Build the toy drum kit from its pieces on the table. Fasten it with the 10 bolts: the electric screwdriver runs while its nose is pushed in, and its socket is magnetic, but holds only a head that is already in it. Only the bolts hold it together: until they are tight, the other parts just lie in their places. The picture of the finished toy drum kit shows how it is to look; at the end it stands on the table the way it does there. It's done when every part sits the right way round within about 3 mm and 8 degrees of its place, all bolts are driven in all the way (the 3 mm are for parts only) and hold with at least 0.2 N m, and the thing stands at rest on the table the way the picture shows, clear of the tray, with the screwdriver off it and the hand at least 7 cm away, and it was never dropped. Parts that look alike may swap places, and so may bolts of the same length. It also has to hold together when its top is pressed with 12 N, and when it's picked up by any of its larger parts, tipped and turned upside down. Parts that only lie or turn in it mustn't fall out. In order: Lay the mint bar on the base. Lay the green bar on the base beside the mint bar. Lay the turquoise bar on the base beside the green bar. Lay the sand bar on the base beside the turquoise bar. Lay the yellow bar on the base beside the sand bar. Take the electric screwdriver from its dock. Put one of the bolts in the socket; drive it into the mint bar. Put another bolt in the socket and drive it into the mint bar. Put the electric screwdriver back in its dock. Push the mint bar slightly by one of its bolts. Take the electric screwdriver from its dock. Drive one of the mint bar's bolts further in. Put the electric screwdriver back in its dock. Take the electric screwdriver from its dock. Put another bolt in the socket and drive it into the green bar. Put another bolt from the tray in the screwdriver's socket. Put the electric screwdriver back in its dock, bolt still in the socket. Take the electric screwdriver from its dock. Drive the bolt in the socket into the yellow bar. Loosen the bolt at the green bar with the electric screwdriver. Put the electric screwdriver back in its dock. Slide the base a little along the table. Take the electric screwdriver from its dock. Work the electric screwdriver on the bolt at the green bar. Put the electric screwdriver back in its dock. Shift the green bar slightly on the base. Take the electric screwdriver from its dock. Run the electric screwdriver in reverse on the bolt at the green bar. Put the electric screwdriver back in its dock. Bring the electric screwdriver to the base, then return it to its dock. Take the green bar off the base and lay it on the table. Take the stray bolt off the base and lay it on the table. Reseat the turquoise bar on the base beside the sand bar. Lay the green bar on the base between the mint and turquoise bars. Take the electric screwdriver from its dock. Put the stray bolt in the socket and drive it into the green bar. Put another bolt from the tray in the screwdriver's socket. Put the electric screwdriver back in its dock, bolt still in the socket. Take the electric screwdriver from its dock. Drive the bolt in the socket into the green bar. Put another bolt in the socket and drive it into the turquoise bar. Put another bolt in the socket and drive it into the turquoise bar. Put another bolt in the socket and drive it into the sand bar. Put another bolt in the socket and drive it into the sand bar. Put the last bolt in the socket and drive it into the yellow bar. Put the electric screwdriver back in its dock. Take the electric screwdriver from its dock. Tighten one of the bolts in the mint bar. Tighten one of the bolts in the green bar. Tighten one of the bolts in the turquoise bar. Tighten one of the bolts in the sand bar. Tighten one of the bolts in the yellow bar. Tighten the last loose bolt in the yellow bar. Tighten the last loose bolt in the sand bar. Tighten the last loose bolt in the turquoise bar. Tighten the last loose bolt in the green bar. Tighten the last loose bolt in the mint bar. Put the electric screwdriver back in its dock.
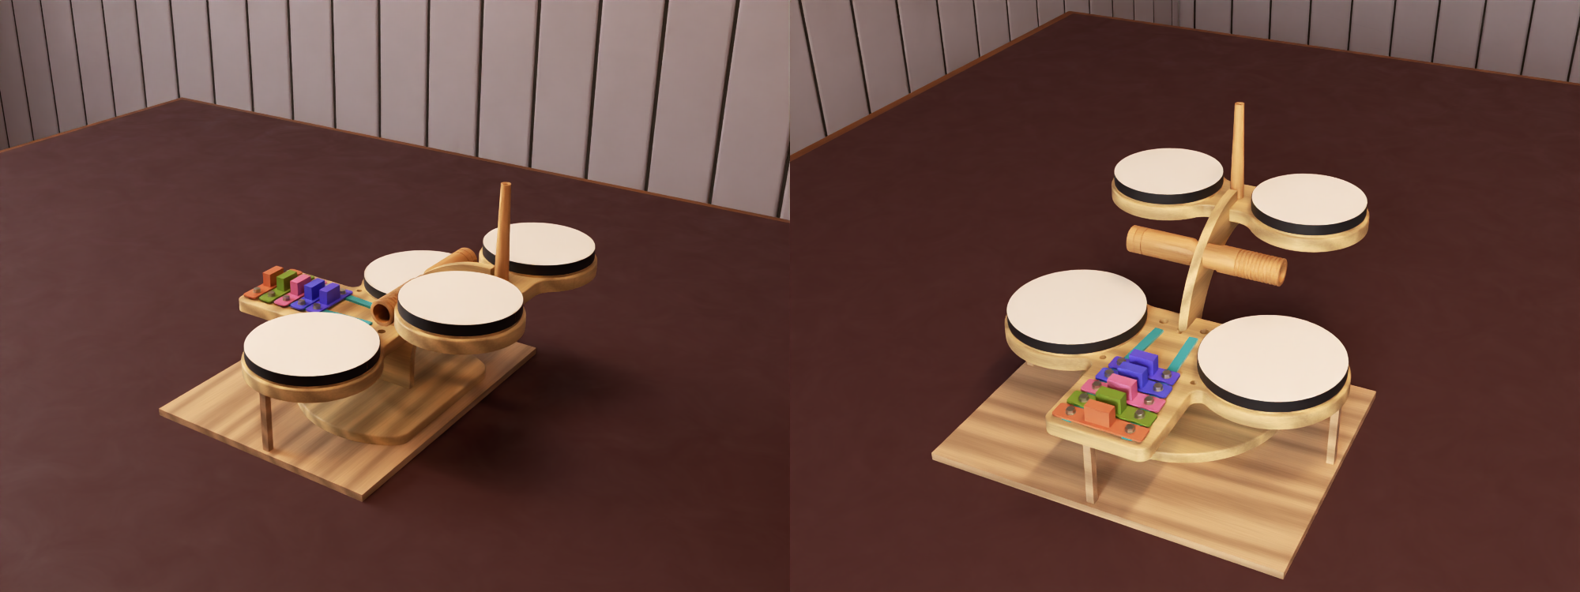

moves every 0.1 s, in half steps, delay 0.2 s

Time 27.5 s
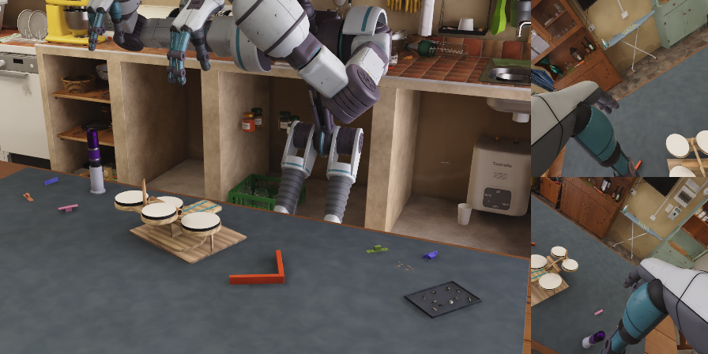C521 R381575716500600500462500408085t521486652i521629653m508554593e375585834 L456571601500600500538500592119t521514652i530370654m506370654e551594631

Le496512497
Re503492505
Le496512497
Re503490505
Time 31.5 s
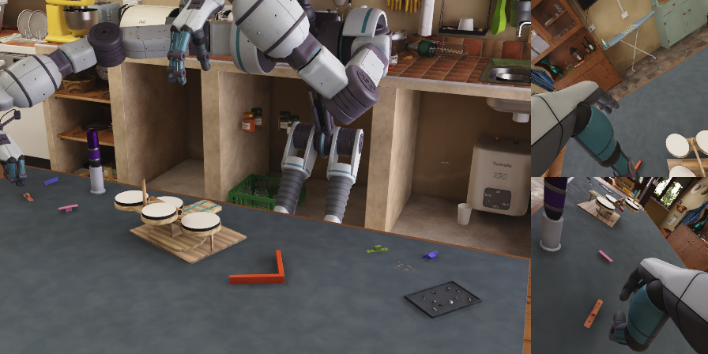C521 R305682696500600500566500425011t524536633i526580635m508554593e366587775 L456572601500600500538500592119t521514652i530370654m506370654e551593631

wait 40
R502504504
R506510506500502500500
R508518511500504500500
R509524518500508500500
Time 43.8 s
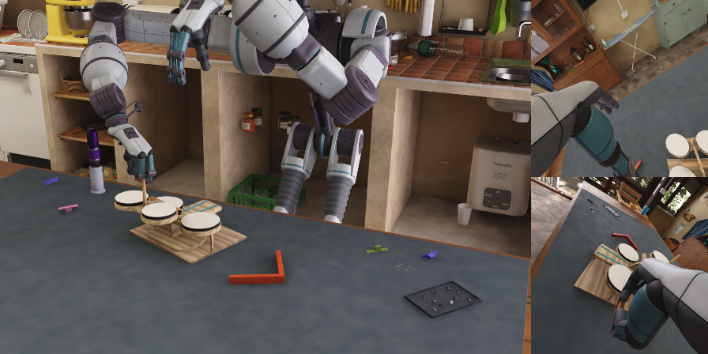C521 R413668669500600500566500425004t525541633i527575635m508555583e366569784 L456572601500600500538499592119t521514652i530370654m506370654e551593631

R600500471
R597498469497498499500
R594498468498496501500
R592498464
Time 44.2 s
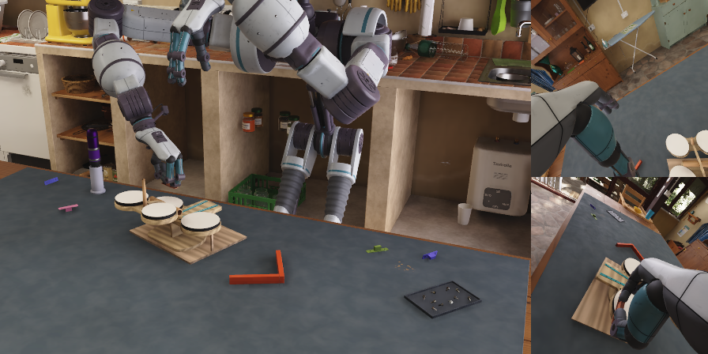C521 R437668661500600500567500426004t525541633i527575635m508555583e369563767 L456572601500600500538499592119t521514652i530370654m506370654e551593631

R583502469499498498500
R572510473499498498500
R550516483
R528514489
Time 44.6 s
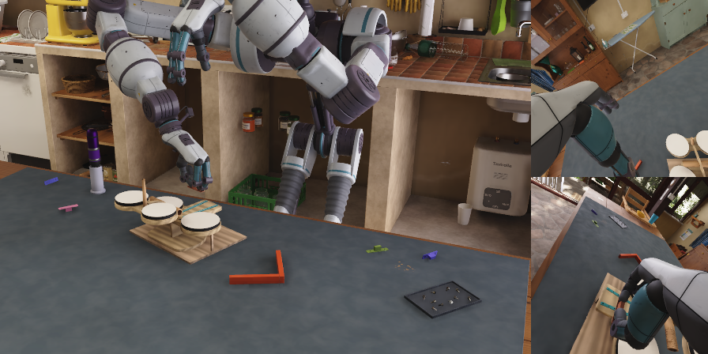C521 R454669654500600500569500428004t525541633i527575635m508555583e375556749 L456572601500600500538499592119t521514652i530370654m506370654e551593631

R512510496
hold
Rt500502499
hold
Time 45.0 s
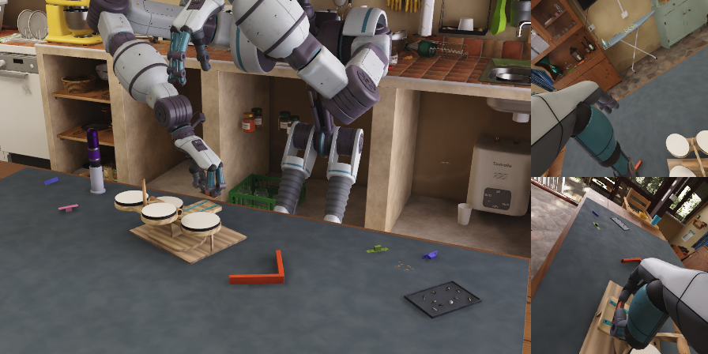C521 R458671653500600500569500428004t525541633i527575635m508555583e377556744 L456572601500600500538500592119t521514652i530370654m506370654e551593631

hold
hold
hold
hold
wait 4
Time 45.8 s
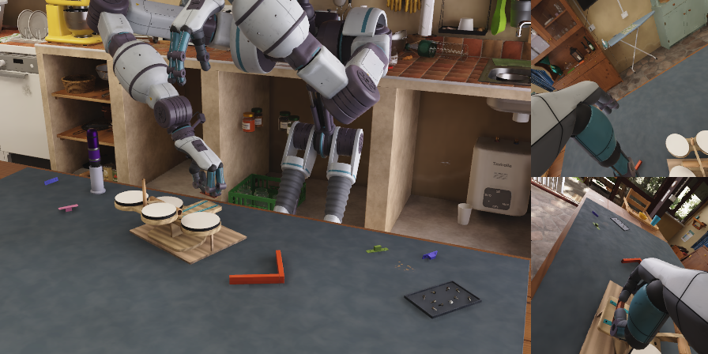C521 R458671653500600500569500428004t524541633i527575635m508555583e376556744 L456572601500600500538500592119t521514652i530370654m506370654e551593631

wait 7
R503500501
R506502503
R506504508
R506506508
R504508507
R503514505
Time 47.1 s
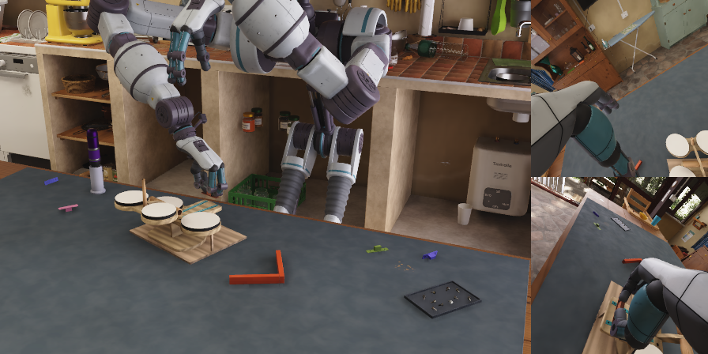C521 R459672654500600500569500428004t524541633i527575635m508555583e377556744 L456572601500600500538500592119t521514652i530370654m506370654e551593631

R501520502
R500526500
R500524500
R497518499
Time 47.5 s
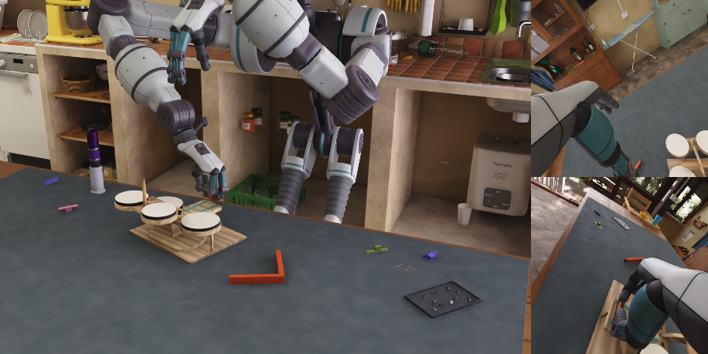C521 R460675655500600500569500428004t524541633i527575635m508555583e377558742 L456572601500600500538500592119t521514652i530370654m506370654e551593631

R497508499
hold
hold
hold
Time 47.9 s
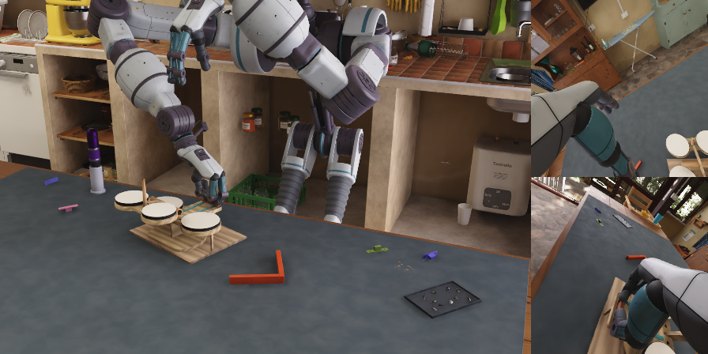C521 R459678655500600500569500428004t524541633i527575635m508555583e377559741 L456572601500600500538500592119t521514652i530370654m506370654e551593631

hold
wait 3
R500502500
R501504502
hold
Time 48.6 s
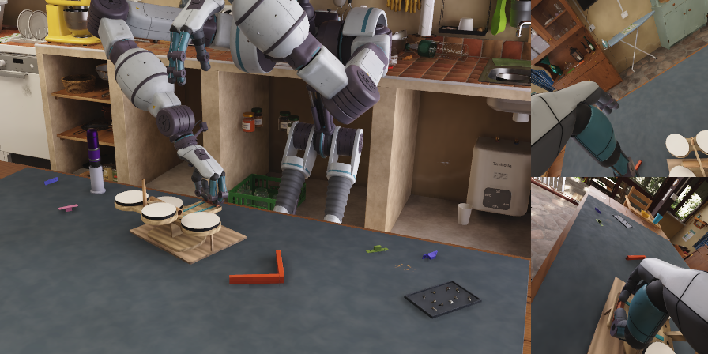C521 R459678655500600500569500428004t524541633i527575635m508555583e377559741 L456572601500600500538500592119t521514652i530370654m506370654e551593631

hold
hold
hold
hold
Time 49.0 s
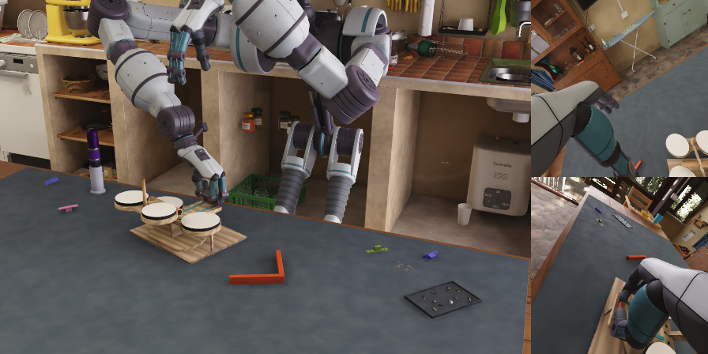C521 R460678655500600500569500428004t524541633i527576635m508555583e377559741 L456572601500600500538500592119t521514652i530370654m506370654e551593631

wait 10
R499500498
R501498497
R501500497
hold
hold
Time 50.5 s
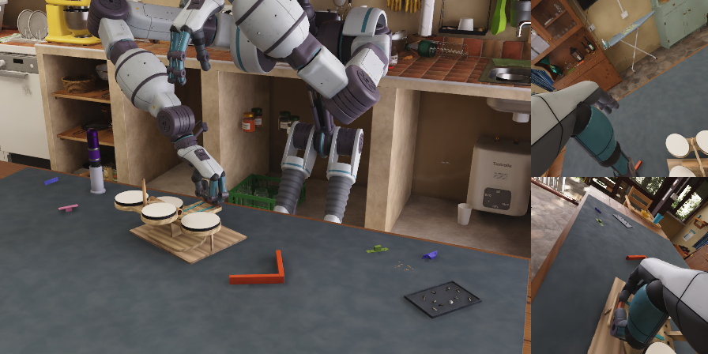C521 R460678655500600500569500428003t524541633i527575634m508555583e377559741 L456572601500600500538500592119t521514652i530370654m506370654e551593631

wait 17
Li499500500m500503500
Li497500500m500524497
Li494500500m501557479
Li493500499m502566451
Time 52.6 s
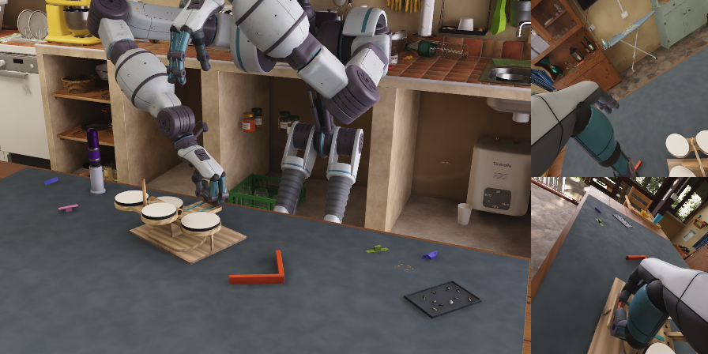C521 R460678654500600500569500428003t524541633i527575634m508555583e377559741 L456572601500600500538500592119t521514652i529370654m506378654e551593631

Lm502545446
Lm502517464
hold
Lm500501495
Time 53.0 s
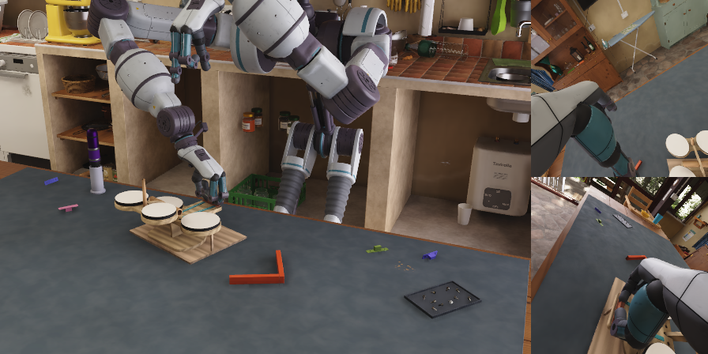C521 R460678654500600500569500428003t524541633i527575634m508555583e377559741 L456572601500600500538500592084t521514652i522374654m508445598e551593631

Lm500500498
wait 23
Ri500499500 Lt500499501i500502501
Rt500501500 L507506501500502500500t500495501i500506500e515500494
R501500502t500499500i500501500 L519516501500504500500t500492501i500508500e536504490
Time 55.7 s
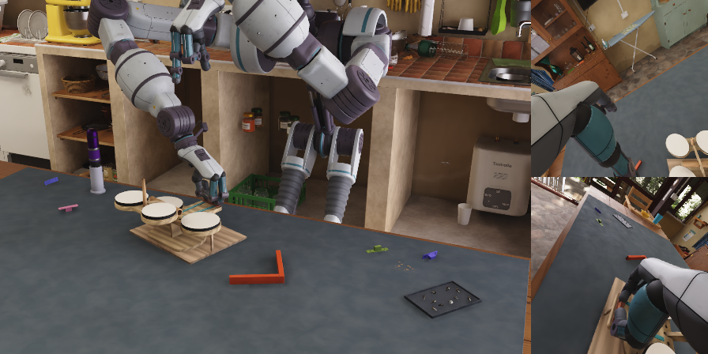C521 R460678654500600500569500428003t524541633i527575634m508555583e377559741 L456572601500600500538500592083t521514652i522374654m509446593e551593631

L539532502500508500500t500489501i500509500e569508486
R502498499t500498500i500502500m500500501 L556544504500512500500t500489501i499509500e602506482
R502496499t500497500i500502500 L573560502501514502500t500493499i500510500e631502482
R502492499t500496500i499504500m500500504 L581568500503516501500t500495499i500511497e646502488
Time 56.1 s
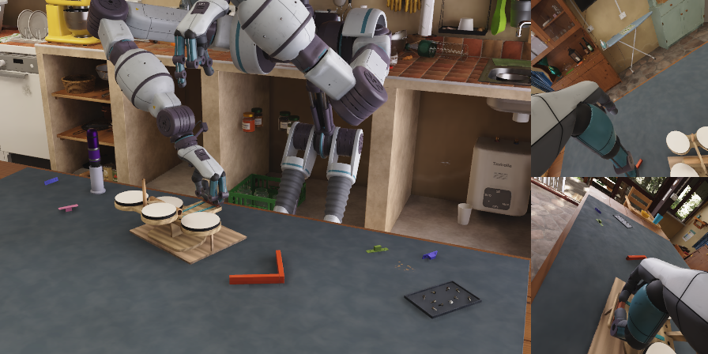C521 R460678655500600500569500428004t524541633i527576634m508555583e377559741 L461576601501600500542500591067t522503655i522385655m509446593e564594628

R499484498m500500506 L585566502503516501500t500493500i501511492e633516499
R498478501m500500506e497492511 L585566507503516501500t500491500i502510487
R489466501500504500500i500501501m500500505 L584564509503518501500t500491497i502509484
R479456502500508500500 L583564508503518501500t500490491i502508489
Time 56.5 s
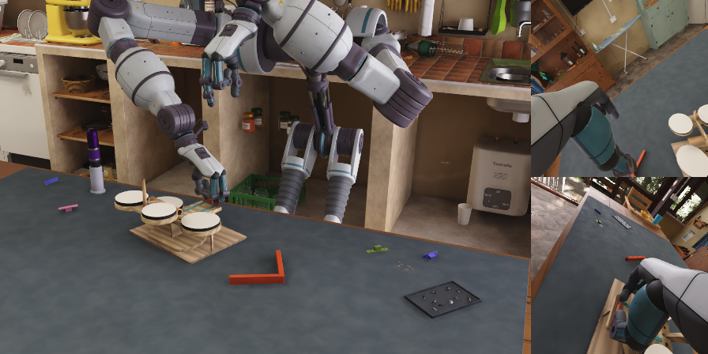C521 R460676655500600500569500428010t524537633i526580635m508554588e377558742 L478590602500600499552500586050t522494654i522401649m509446593e592598627

R458448502500516500500m500500502 L584566509503518501500t502490486i502508495
R437446504502522499500t500499501 L584566509502516499500t502490483i501509499
R421446508502528499500 L584564509502516499500t501491488i500505500
R413450510501532502500e481494587 L581564507502516499500t500491494i500505500
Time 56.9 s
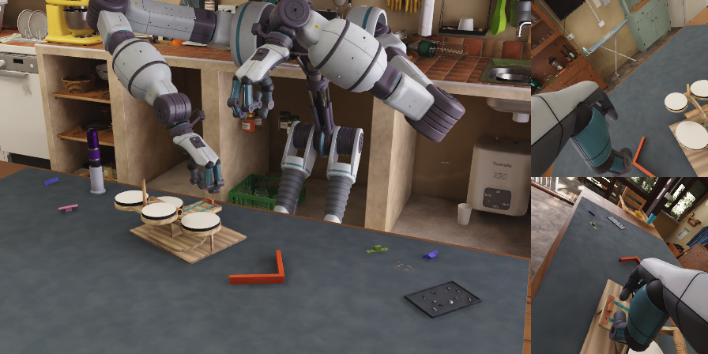C521 R453666655500600499563499422011t524536633i526580635m508554592e374554753 L495603604500600500562500578030t523480642i525412635m509446593e613608633

R411450511501534502500 L582564506502516499500t500491498
R413448510501534502500 L582564506502516499500
R414446509501534502500 L582558504502516499500t500497500i500501500
R418452512501534502500 L580562505503516501500
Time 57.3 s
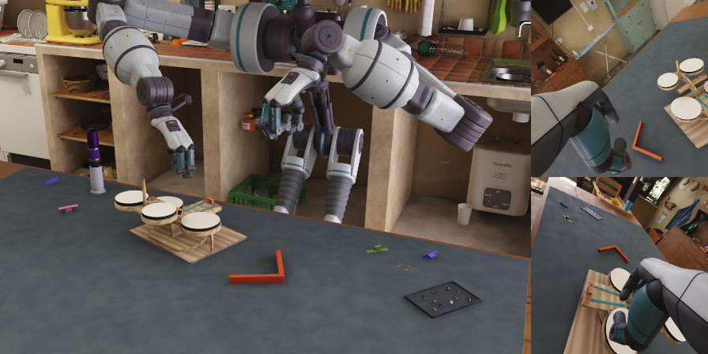C521 R433654657501600499541499409011t524536634i526580635m508554593e370553772 L515618606500600499572500569015t524468633i526419635m509446593e635616642

R413452510501534502500 L581564507501516502500t500498500
R406452511501532502500 L583568508500516500500t500501500i500501500
R404450511501532502500e497516563 L583568508502516499500t501498499i501504499m500500498
R405450512501534502500 L583566503502516499500t501495498i501507497m500501496
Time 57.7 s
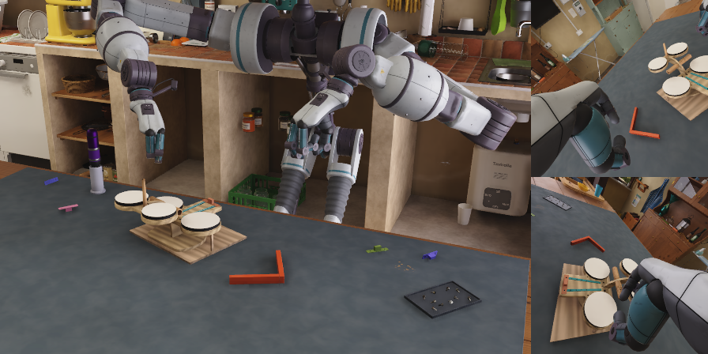C521 R417645659501600499520499402011t524536634i526580635m508554593e369554787 L530630607500600500579500561013t524466633i526419635m509446593e655617656

R405450510501534502500 L581568502502516499500t501494498
R407452509501534502500 L580568505500516500500t500500501i499496501m500500502
R415458507502530504500 L581566511500516500500
R429464506502526504500 L580564514500516500500i499495502
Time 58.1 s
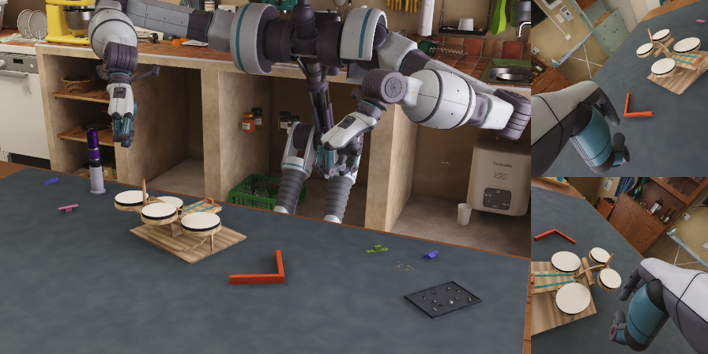C521 R398634662501600499496499400011t524536634i526580635m508554593e369558798 L547644608500600500586500551005t525461631i527425633m509447590e672612670

R452472503501518502500 L574566511503516501500
R472484499501512502500 L566572505503516501500
R486492496 L556584502502514499500
L546592501500512500500
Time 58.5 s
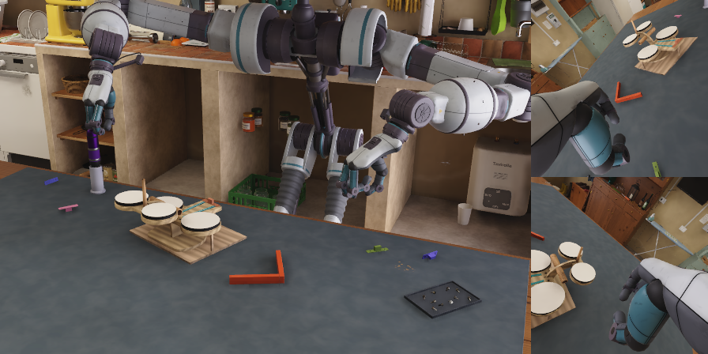C521 R385628663501600499480499402011t524536634i526580635m508554593e369558802 L563657610500600500591500541011t524464633i526419635m509446593e683603682

R499500498 L535588502500510500500
L528574501500508500500
L520554503500506500500
L515536503500504500500
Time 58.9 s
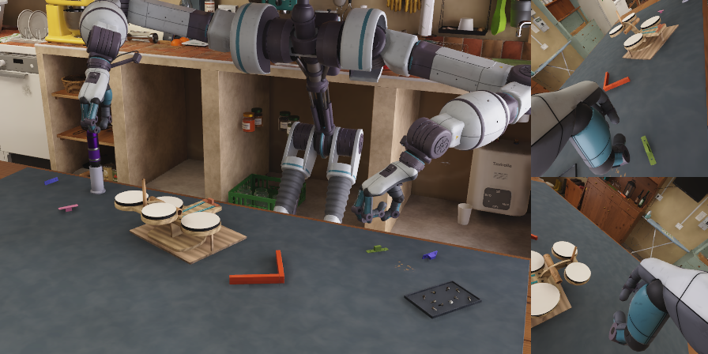C521 R384627663500600500479500402011t524536634i526580635m508554593e369558801 L572675611500600500594500533011t524464633i526419635m509446593e685603685

L509516500
hold
L500500500
hold
